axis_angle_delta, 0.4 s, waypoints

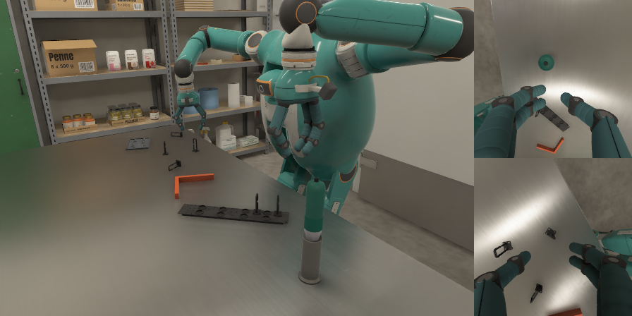R 290 -361 876, -11 -2 -99, -86 51 8, 59, tips 0 -43 145, 12 33 147, -12 33 147. L 425 433 1041, 0 0 -100, 100 0 0, 22, tips 0 20 145, 12 -19 147, -12 -18 146. Base. Camera 835 908 1259, -48 -80 -36, -86 52 -2

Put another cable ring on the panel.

right position: 0.0 -1.2 -1.1; rotation: -0.04 0.05 1.00 13.9; gripper: 3.0; thumb: 0.0 1.8 0.0; index: 0.0 -1.2 0.0; middle: 0.0 -1.2 0.0
left position: 0.0 0.0 0.0; gripper: 2.2; thumb: 0.0 -0.1 0.0; index: 0.0 0.0 0.0; middle: 0.0 0.0 0.0
